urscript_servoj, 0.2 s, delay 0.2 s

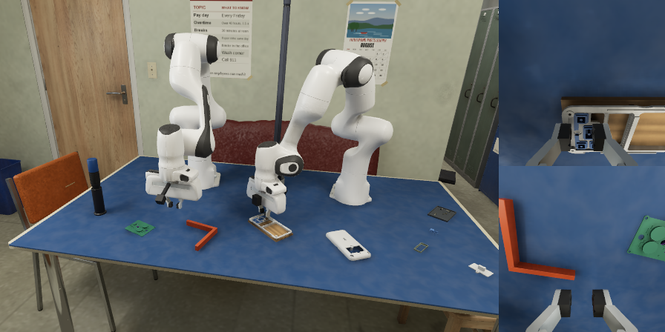R joints 23 7 -16 148 5 25 7, 499 -309 119, -1 0 -100, -6 -100 0, 21. L joints 28 24 20 143 -30 17 31, 334 -4 37, 0 0 -100, 69 73 0, 21. Camera 1489 128 681, -92 -16 -36, -18 98 2
servoj([0.4086, 0.1183, -0.2826, 2.5890, 0.0790, 0.4425, 0.1245]) # right
rq_move(189) # right
servoj([0.4865, 0.4173, 0.3478, 2.4918, -0.5160, 0.2883, 0.5451]) # left
rq_move(189) # left

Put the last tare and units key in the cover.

servoj([0.2944, 0.2243, 0.4662, 2.6196, -0.3219, 0.3318, 0.4077]) # left
